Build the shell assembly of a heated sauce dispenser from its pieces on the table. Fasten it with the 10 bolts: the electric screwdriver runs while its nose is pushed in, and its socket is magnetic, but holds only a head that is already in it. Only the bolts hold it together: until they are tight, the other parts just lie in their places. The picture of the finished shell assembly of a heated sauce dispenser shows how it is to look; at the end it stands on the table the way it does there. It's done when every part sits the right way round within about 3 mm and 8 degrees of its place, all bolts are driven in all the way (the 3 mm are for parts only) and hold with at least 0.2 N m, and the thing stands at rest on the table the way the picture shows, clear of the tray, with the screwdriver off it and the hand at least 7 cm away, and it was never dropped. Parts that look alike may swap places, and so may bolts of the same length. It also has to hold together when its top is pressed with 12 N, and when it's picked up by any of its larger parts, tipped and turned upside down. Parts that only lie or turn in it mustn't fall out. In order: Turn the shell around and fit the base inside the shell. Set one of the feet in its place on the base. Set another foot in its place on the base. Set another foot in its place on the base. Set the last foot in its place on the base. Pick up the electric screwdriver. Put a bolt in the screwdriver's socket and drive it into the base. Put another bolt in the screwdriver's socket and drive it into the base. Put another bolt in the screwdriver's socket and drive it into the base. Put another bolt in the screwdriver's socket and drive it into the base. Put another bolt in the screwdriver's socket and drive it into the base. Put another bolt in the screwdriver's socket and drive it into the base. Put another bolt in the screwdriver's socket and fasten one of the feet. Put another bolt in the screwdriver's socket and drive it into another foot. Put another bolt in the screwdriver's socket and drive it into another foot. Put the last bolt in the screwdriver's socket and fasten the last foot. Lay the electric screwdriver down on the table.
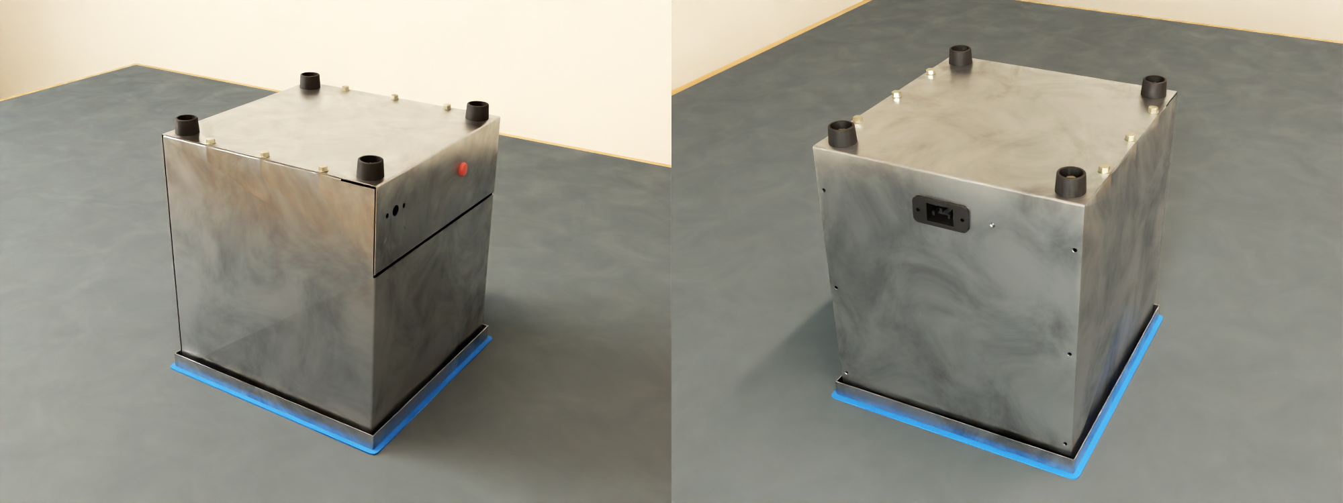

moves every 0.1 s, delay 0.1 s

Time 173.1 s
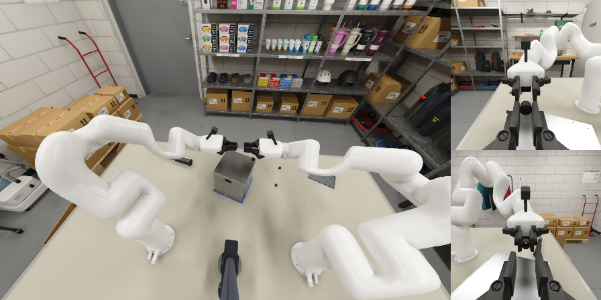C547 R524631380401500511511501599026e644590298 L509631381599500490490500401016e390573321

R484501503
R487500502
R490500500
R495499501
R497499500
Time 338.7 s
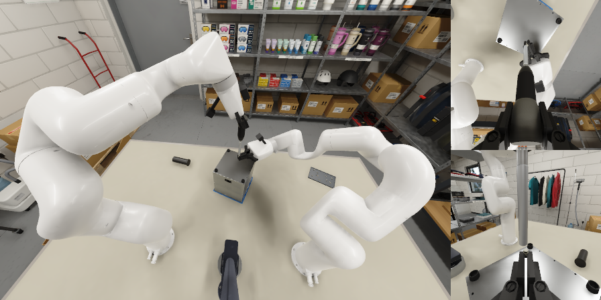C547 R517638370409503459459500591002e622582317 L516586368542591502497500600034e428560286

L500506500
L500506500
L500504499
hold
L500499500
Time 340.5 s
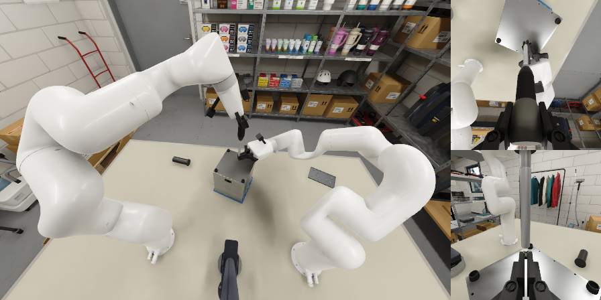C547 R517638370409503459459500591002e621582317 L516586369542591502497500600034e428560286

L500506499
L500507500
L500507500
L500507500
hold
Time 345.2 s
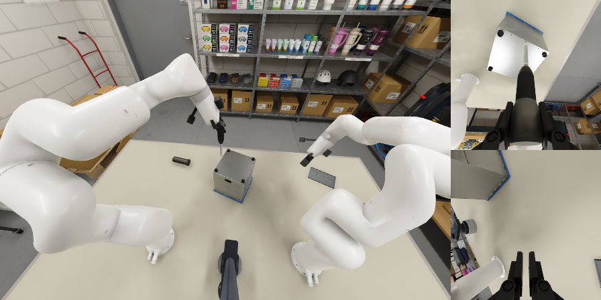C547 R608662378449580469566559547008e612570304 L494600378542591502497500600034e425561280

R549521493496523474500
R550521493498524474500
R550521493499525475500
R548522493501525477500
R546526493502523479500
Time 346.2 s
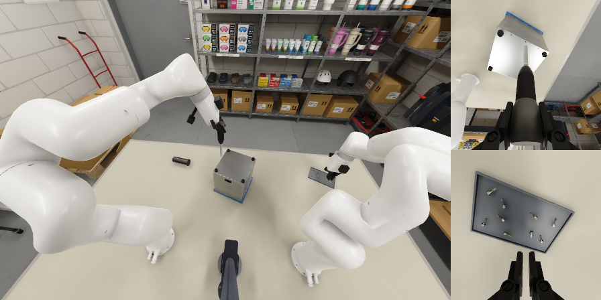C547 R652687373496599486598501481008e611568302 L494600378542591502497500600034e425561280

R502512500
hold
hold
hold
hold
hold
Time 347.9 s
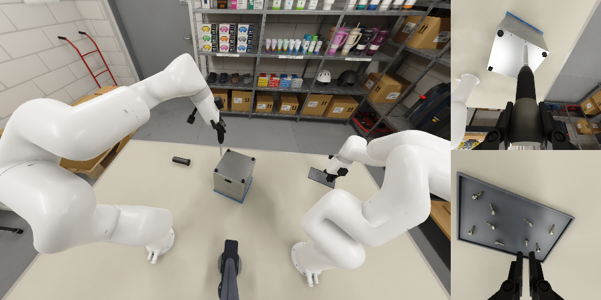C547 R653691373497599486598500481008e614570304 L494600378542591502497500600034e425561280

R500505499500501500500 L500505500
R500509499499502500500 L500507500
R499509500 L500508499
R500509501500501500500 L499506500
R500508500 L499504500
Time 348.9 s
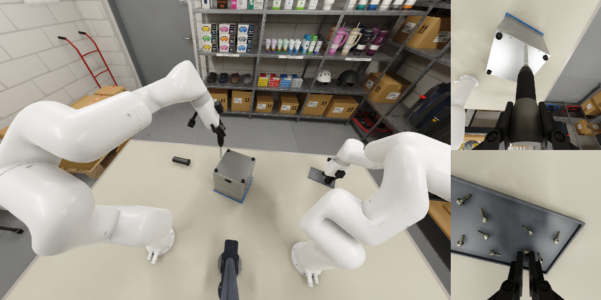C547 R653696372497599486598500478008e616572306 L494605378542591502497500600034e425561279

L501499499
L502499500
hold
L500499502
hold
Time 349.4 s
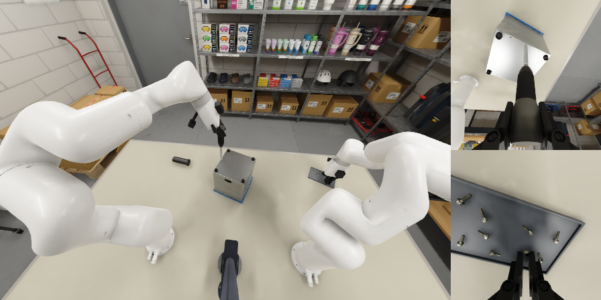C547 R653696372497599486598500478008e616572306 L495605378542591502497500600034e425561280

L499499500
hold
L499500499
hold
L500500500
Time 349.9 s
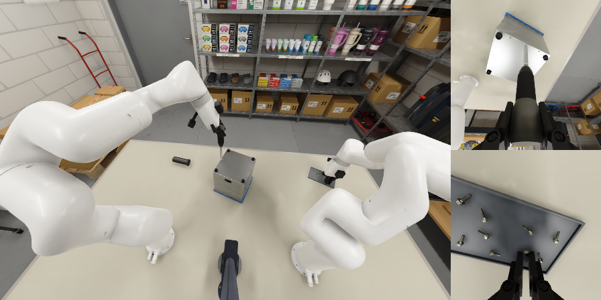C547 R653696372497599486598500478008e616572306 L494605378542591502497500600034e425561279

hold
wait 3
R500502500500500500495
L500501500
L499502500
R500501499500500500495 L499502500
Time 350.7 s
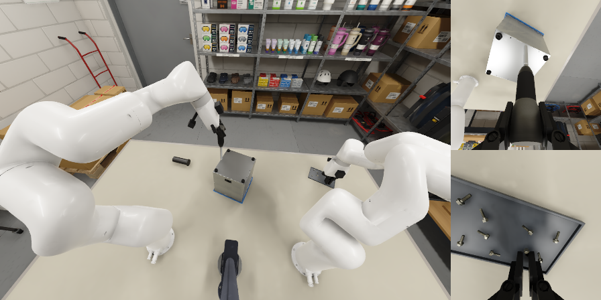C547 R653696372497599486598500478005e616572306 L494605378542591502497500600034e425561279

R500499500 L500501500
L500501500
R500501500 L499501500
L499500499
R500501500500500500506
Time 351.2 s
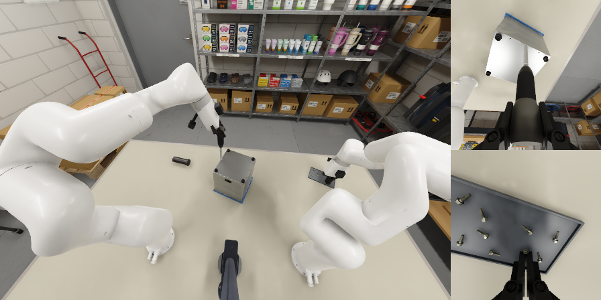C547 R653696372497599486598500478002e616572306 L494606378542591502497500600034e425561279

R500499500 L501500499
R500497500 L502500499
R500492500 L502499500
R500488500 L501499501
R500486500 L500500502
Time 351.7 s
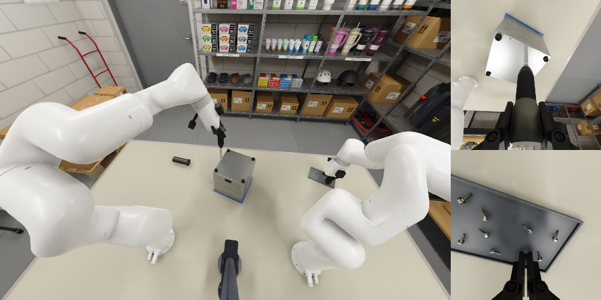C547 R653695372497599486598500478002e616571305 L494606378542591502497499600034e425561279

R500488500 L499500501
R501490501 L498500500
R500493501
hold
hold
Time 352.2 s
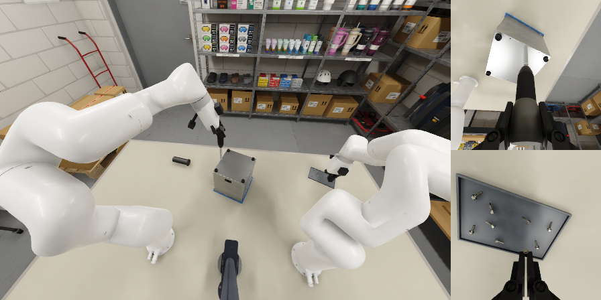C547 R653690372497599486598500478002e613570303 L494606378543590502497500600034e425561279

R500500500
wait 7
R499497500 L500501500
R498491500499498501500 L500502500
R495482501499495504500 L500503500
R490474502498490509500 L500504500
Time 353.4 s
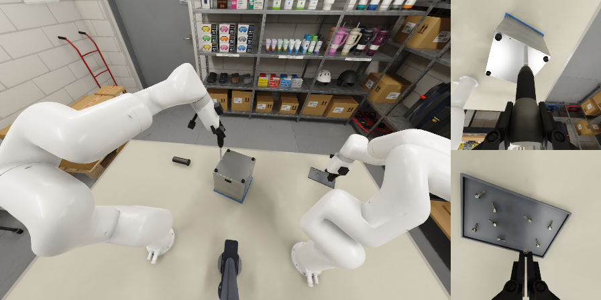C547 R653688372497599486598500479002e613569303 L494606378543590502497500600034e425561279

R481469504498485514500 L500506500
R471465506498479518500 L500506500
R463466508498475522500 L500506499
R457471508499474524500
R453476508500474526500
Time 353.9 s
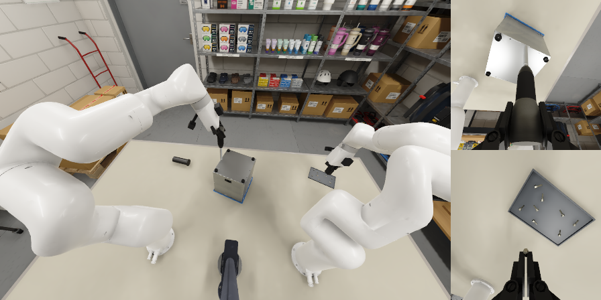C547 R642672375478596480597524508002e611568301 L494607378543590502497500600034e425561279

R452477510503475526500 L501505500
R450477511505475528500e516511510
R451477511506476528500
R452477510508478529500
R450476510509479530500
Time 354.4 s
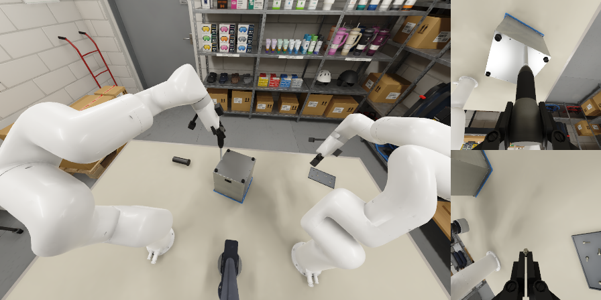C547 R617660379450581469564559549002e616572305 L494607378542591502497500600034e425561279

R452477509511481529500
R451478510512482530500 L500505500
R452478511514484530500
R453478510515486530500 L500506500
R453476510516488529500
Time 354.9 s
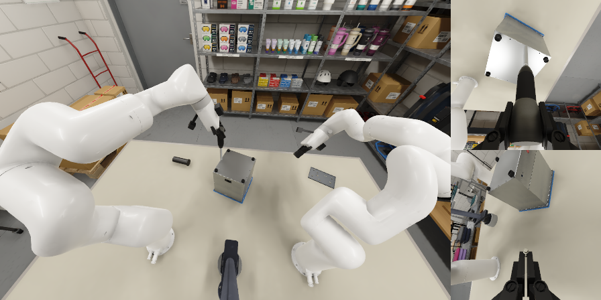C547 R592648384426555461509565576002e623578311 L494607378542591502497500600034e425561279

R452477509517490530500
R452480506517492530500e514515507
R451483503518494530500
R452486499518496529500
R458490496517498526500
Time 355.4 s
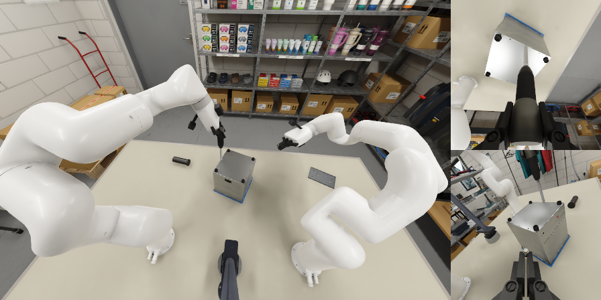C547 R567637388412524459467532589002e629585315 L494607378543590502497500600034e425561279

R468496494513499520500
R477499494509500514500
R486499495505500508500
R495500498 L500506500
hold
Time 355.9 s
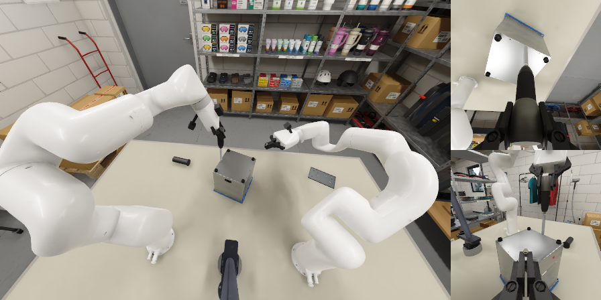C547 R552634386409504459459500591002e632590317 L494608378543590502497500600034e425561279

hold
hold
hold
hold
hold
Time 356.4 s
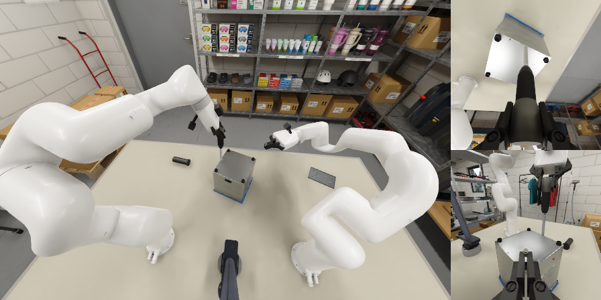C547 R551634385409503459459500591002e632590316 L494608378543590502497500600034e425561279

hold
hold
L501506500
hold
hold
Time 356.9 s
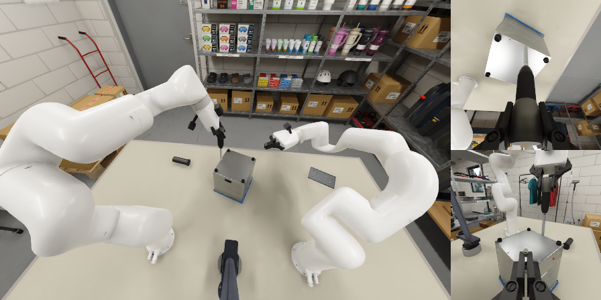C547 R552634385409504459459500591002e632590316 L494608378543590502497500600034e425561279

L500505499
hold
hold
hold
hold
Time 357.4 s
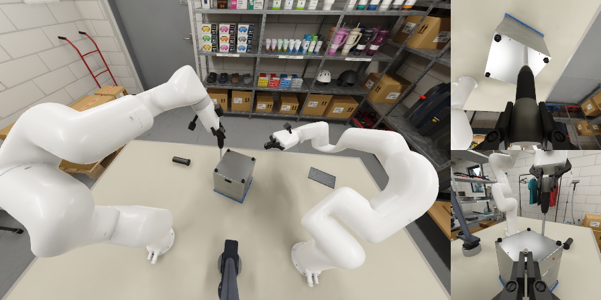C547 R552634385409504459459500591002e632590316 L494608378542591502497499600034e425561279

hold
hold
hold
hold
hold
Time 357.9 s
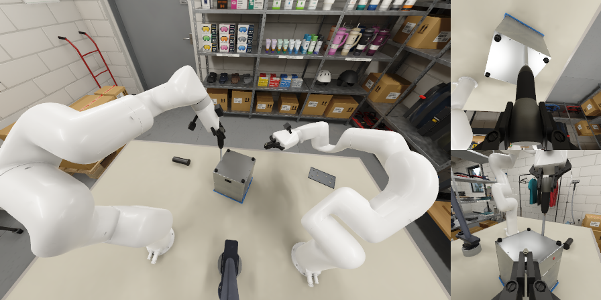C547 R552634385409504459459500591002e632590316 L494608378542591502497500600034e425561279

hold
hold
hold
hold
R495501498 L500504500
R489502496 L500503500
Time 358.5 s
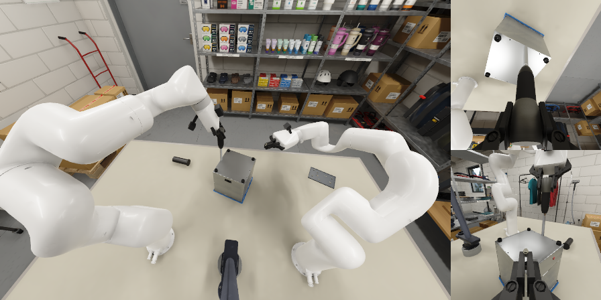C547 R551634385409504459459500591002e632590316 L494608378543590502497499600034e425561279

R479502491 L500500500
R471503488 L500498500
R462504483 L502492499
R456505481 L504484498
R456505480 L511472495
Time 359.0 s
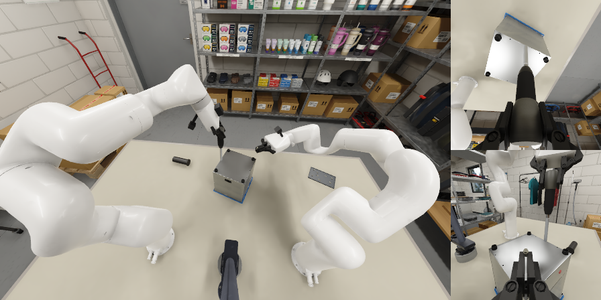C547 R537636379409503459459500591002e629587316 L494607378542591502496500600034e425561279

R459504482 L517468494
R467504485 L526468490
R472503486 L533466487
R483502492 L535470485
R488501495 L532476487
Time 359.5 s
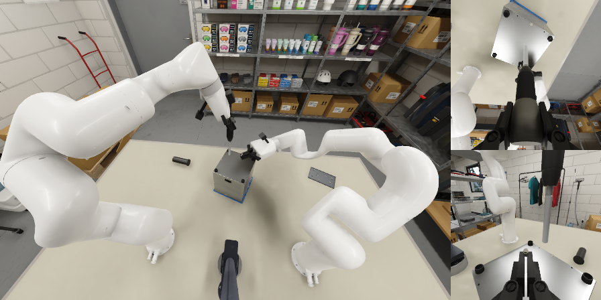C547 R520638371409503459459500591002e624583317 L506591373542591502497500600034e426561283

R494501498 L525482490
L518487492
L509493496
hold
hold
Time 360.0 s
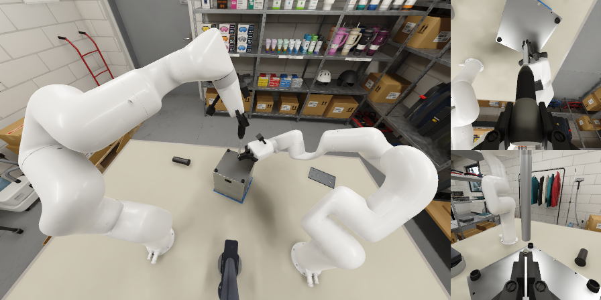C547 R517638370409504459459500591002e623583317 L516584369542591502497500600034e428560287

L500499500
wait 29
R500500500500500500508
L500502499
L500504498
L500505497
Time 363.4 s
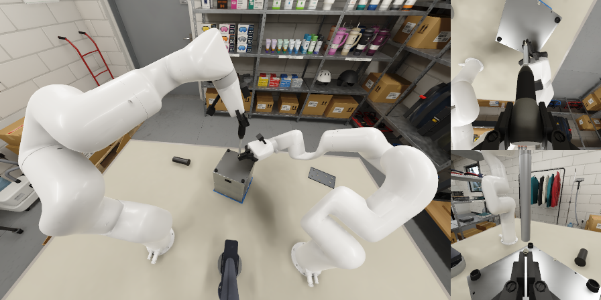C547 R517638370409504459459500591002e624583317 L516584369542591502497500600034e428560287

L500504497
L500505498
L500506500
L500506500
L500505500
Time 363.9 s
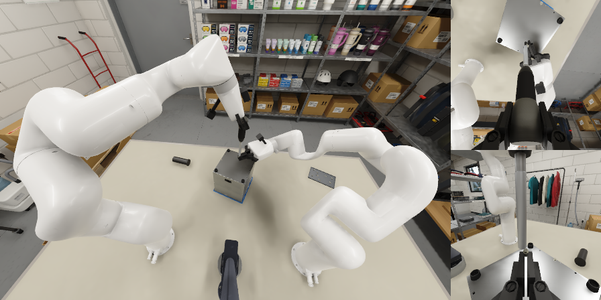C547 R517638370409504459459500591002e624583317 L516587368542591502497500600034e428560285

hold
hold
L499497500
L499493501
L500492503
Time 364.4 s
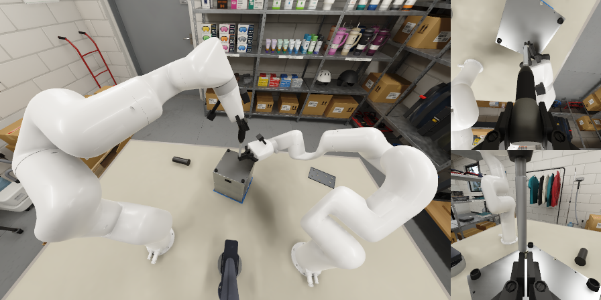C547 R517638370409504459459500591002e623583317 L516588368543590502497500600034e427560285

L500494504
R500500500 L500497503
hold
hold
hold
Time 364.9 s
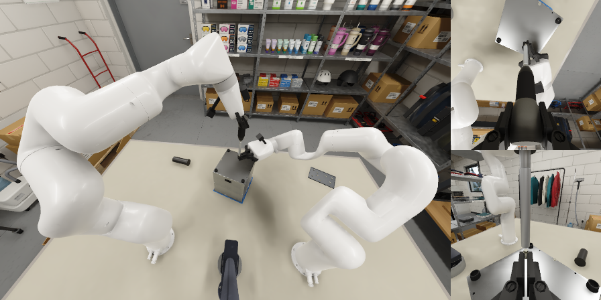C547 R517638370409503459459500591002e623583317 L516586369542591502497500600034e428560287

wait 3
L500501500
L499503500
L499505500
L499505500
L500507500
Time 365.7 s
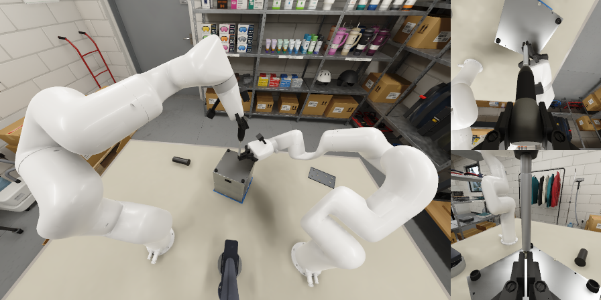C547 R517638370409504459459500591002e623583317 L516587369543590502497500600034e428560286

L500507500
L500507499
L500506500
R500497500500500501500 L500505500
hold
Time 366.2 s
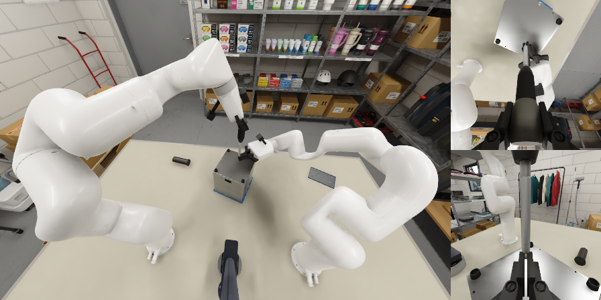C547 R517639370409504459459500591002e623583317 L516589369543590502497499600034e427560285

R500498500 L500503500
L501501500
L501501501
hold
hold
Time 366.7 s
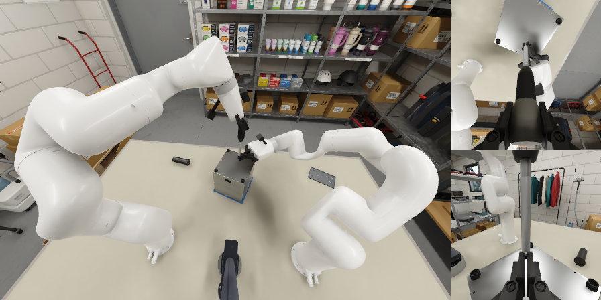C547 R517638370409504460460500591002e624583317 L516588369542591502497500600034e428560286

L500502500
hold
hold
L500501500
L500497500
L500493501
R500500500 L500492500
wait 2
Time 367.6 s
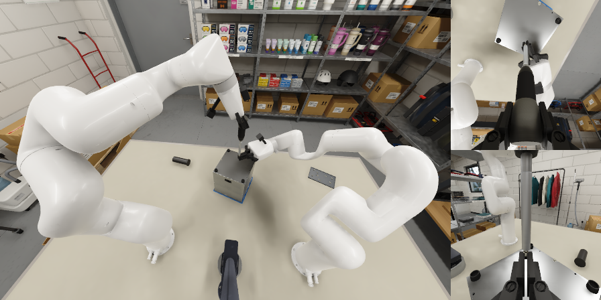C547 R517638370409503459459500591002e624583317 L516586369542591502497500600034e428560287

L500498500
hold
hold
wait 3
L499501500
L498503499
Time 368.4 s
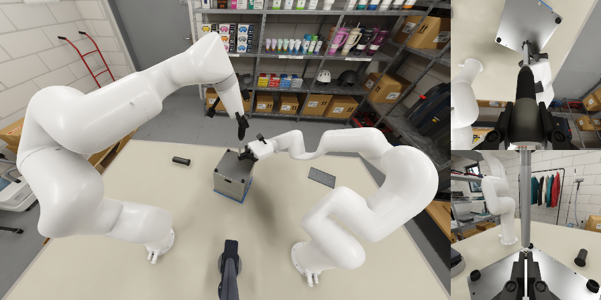C547 R517638370409503459459500591002e624583317 L516586369542591502497500600034e428560287

L498505499
L499506500
L500507500
L500507500
L500507499
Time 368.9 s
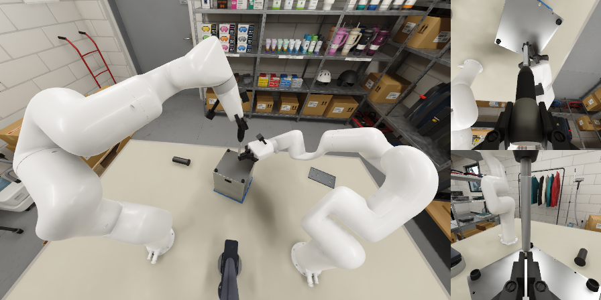C547 R517638370409504460460500591002e624583317 L516588369543590502497499600034e427560285

L500506500
hold
hold
L500503500
L500501500
